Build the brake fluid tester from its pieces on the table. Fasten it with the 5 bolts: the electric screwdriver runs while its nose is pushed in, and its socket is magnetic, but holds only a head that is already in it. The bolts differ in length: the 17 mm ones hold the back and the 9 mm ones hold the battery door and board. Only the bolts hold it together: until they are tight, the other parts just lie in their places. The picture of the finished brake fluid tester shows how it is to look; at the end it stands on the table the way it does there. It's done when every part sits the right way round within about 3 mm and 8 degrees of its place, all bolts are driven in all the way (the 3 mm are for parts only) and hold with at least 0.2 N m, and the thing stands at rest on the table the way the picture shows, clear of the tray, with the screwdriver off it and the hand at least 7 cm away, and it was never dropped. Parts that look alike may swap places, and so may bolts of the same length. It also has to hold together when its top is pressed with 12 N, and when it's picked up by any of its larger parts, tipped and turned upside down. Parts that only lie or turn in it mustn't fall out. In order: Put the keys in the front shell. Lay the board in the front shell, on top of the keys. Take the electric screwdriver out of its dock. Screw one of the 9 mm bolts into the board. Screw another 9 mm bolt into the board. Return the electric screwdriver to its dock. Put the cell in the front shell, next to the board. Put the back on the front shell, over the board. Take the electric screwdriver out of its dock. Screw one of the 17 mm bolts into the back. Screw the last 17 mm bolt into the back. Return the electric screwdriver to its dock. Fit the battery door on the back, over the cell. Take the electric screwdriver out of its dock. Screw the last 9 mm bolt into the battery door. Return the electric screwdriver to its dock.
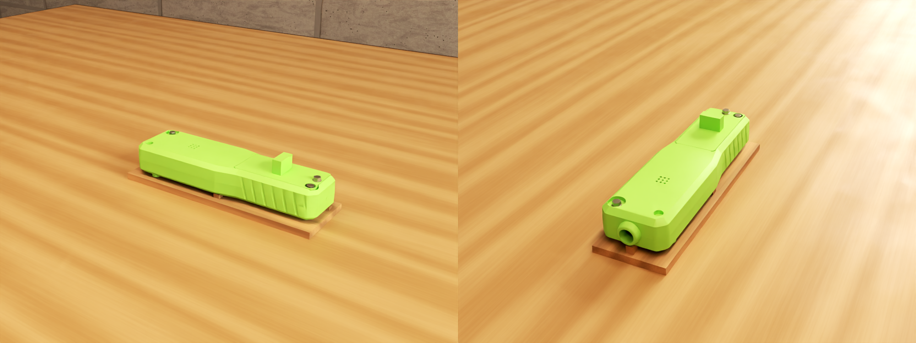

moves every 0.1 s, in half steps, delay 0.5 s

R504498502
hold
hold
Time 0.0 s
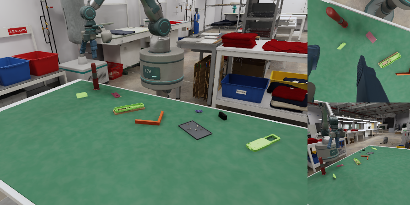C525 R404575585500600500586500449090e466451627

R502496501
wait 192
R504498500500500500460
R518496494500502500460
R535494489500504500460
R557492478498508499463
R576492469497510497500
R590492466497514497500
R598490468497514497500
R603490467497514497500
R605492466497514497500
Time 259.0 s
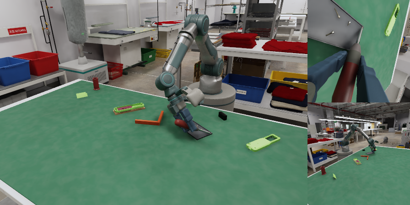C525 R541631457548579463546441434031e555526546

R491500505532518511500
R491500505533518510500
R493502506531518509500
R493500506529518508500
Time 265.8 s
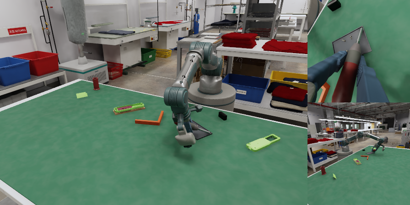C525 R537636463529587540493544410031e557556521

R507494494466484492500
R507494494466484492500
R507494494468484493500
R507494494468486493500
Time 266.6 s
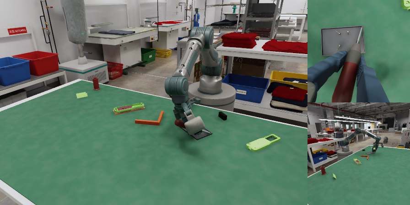C525 R539635459530595510521504402031e559538532

R507492494467486495500
R507492494467486495500
R506494496466486492500
R505492498466486494500
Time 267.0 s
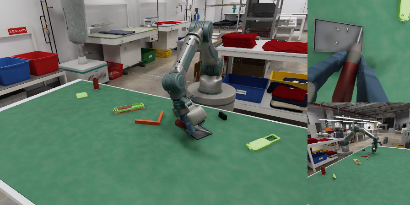C525 R540634458535593493531481407031e558531538

R505492498466486494500
R506490496467486495500
R506490496476490496500
R505492498487496499500
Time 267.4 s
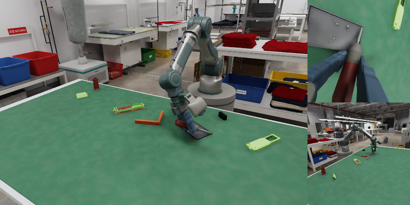C525 R541633457541588477540460418031e557528542

R501492498497502501500
R494492500503504503500
R489494500510508507500
R492496503519514510500
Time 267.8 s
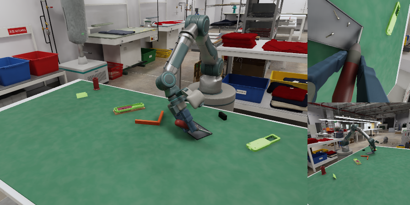C525 R541631457549580464546442433031e555526546

R496498505527516514500
R496496505529518512500
R493498506532518511500
R491500507532520511500
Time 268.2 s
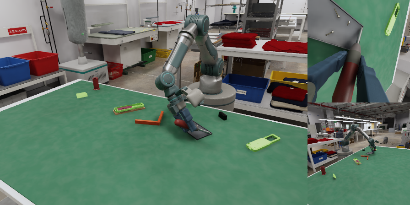C525 R540631457546581465546444431031e555526546

R492502508532520511500
R493500506531518509500
R493500506528516505500
R493500506524512504500
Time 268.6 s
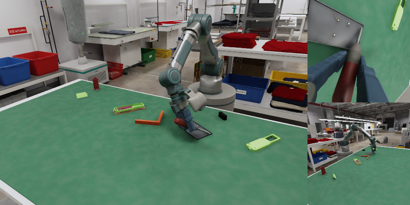C525 R539631457536591477540463416031e559526544

R498498506516510503500
R500498504510506502500
R500496504506504500500
hold
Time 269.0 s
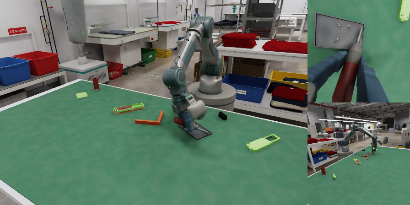C525 R537632458528596494530485406031e560530539

hold
hold
hold
hold
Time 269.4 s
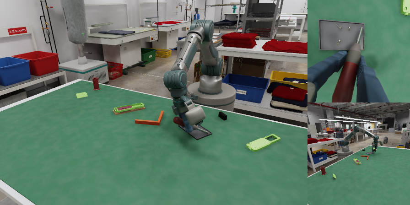C525 R537632459527596501525494403031e560532536

hold
hold
hold
hold
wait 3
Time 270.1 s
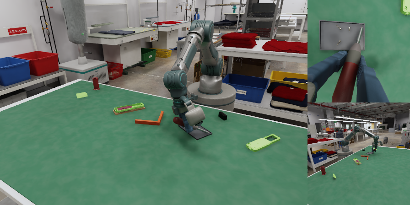C525 R537632459527596501525494403031e560532536

hold
hold
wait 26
R501484503
R500468504
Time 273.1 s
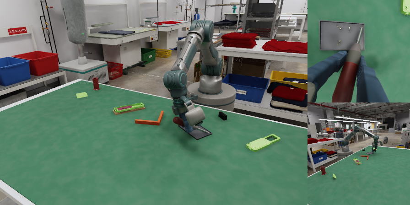C525 R537632459527596501525494403031e560532536

R491444511498500504500
R477430523499502508500
R456436547498506514500
R439456568498508521500
R430472579496508524500
R430478579497506527500
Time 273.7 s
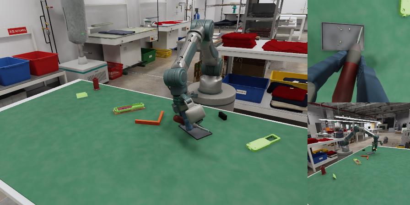C525 R536627460526597501525494403031e560530538

R431480575497506527500
R431478571499508528500
R431478571499508528500
R433478572499508528500
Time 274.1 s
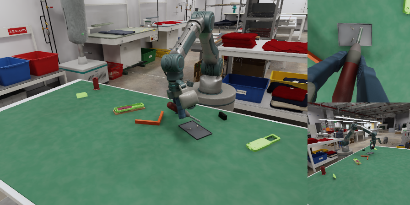C525 R525618471514599498521495402031e562520549

R435480572499508528500
R433482572499508528500
R436484570499508528500
R438484569499508528500
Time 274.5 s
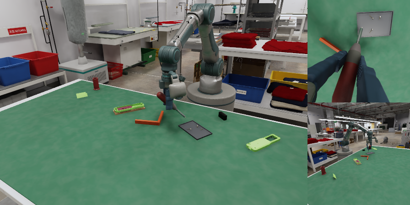C525 R511614486495600495517496401031e564512561

R438484569499508528500
R438486569499508528500
R438486569501508529500
R438486569501508529500
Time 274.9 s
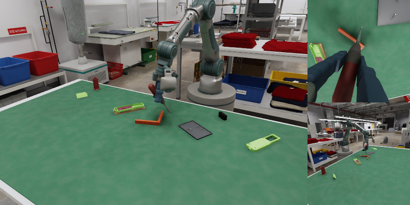C525 R497612500476597495512497401031e567507570

R438488569502506527500
R440490570502508527500
R441490568502508527500
R442490565502508527500
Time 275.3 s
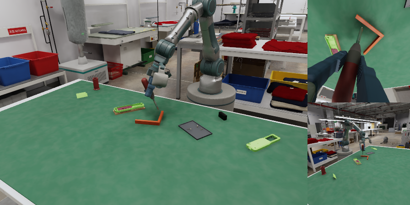C525 R484609514458591495507498400031e569504577

R450492557503506525500
R461496546502506520500
R473496532502504516500
R483498521502502512500
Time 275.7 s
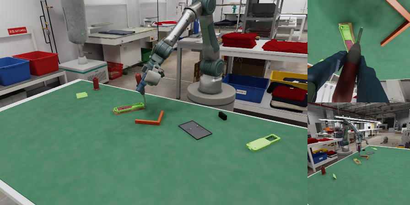C525 R472608528442582498502499400031e569503582

R493496510
hold
hold
hold
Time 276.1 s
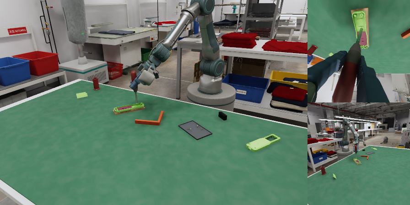C525 R463607538431573501499500400031e568503583

hold
hold
hold
hold
hold
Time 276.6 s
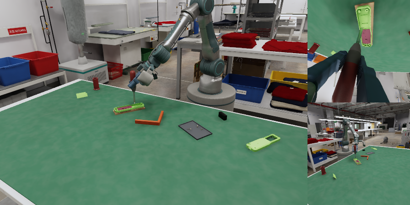C525 R462608539429571502499501400031e567503583

hold
hold
hold
hold
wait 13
